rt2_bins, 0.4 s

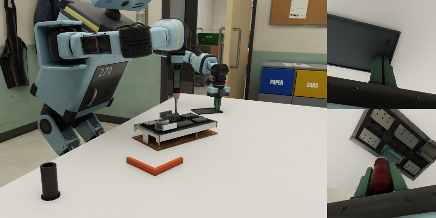R 425 2 206, 0 0 -100, 33 -94 0, 33. L 512 406 15, 0 1 -100, 74 67 0, 2. Base. Camera 851 -1163 422, -37 89 -25, 92 39 2

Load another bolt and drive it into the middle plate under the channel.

0 128 128 124 128 128 128 254 128 128 128 128 127 128 255 128 128 128
